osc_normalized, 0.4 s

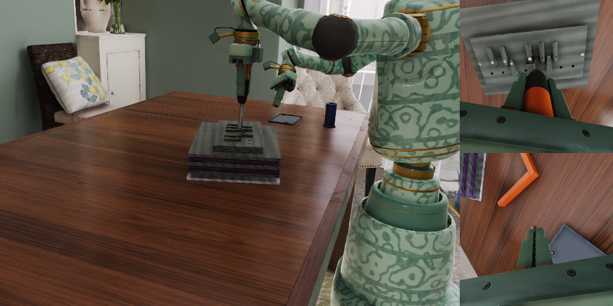R 500 -87 77, 6 64 -76, 65 -60 -46, 2. L 476 377 198, 0 1 -100, 0 -100 -1, 30. Base. Camera 107 1447 391, 33 -89 -31, -93 -36 4

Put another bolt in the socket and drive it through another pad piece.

[0.154, 0.355, 0.108, 0.479, -0.470, 0.333, 1.00, 0.000, 0.000, 0.000, 0.000, 0.000, 0.000, 1.00, 0.000, 0.000, 0.000]
